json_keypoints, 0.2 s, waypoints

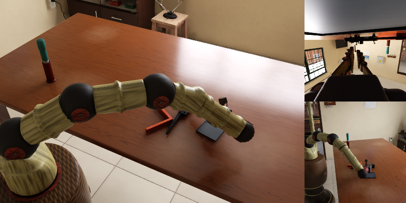R 753 15 63, 0 99 -16, -100 0 -2, 8. Base. Camera 56 -720 901, 41 64 -65, 84 -54 0
{"arm": {"points": [752.6, -103.3, 82.8, 767.1, 15.1, 63.5, 738.7, 15.1, 63.1]}, "base": [0.0, 0.0, 0.000]}

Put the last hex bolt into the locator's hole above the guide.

{"arm": {"points": [752.5, -103.4, 81.3, 765.8, 14.9, 61.5, 739.6, 14.9, 60.9]}, "base": [0.4, -0.2, 0.000]}
